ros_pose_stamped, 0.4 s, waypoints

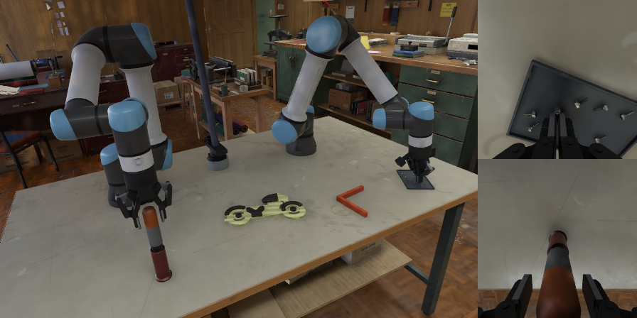R 553 -390 963, 0 0 -100, 0 100 0, 54. L 567 609 790, 3 16 -99, -98 18 0, 2. Camera 1285 -443 1445, -83 35 -44, 42 90 -7
right_pose: {position: {x: 0.5532, y: -0.3902, z: 0.9633}, orientation: {x: 0.000, y: 1.000, z: -0.001, w: 0.000}}
right_gripper: {position: 0.0542}
left_pose: {position: {x: 0.5670, y: 0.6092, z: 0.7897}, orientation: {x: -0.638, y: 0.766, z: 0.051, w: 0.060}}
left_gripper: {position: 0.0017}

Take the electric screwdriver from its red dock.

right_pose: {position: {x: 0.5534, y: -0.3897, z: 0.9548}, orientation: {x: 0.000, y: 1.000, z: -0.001, w: 0.002}}
left_pose: {position: {x: 0.5670, y: 0.6092, z: 0.7896}, orientation: {x: -0.638, y: 0.766, z: 0.051, w: 0.060}}
left_gripper: {position: 0.0000}
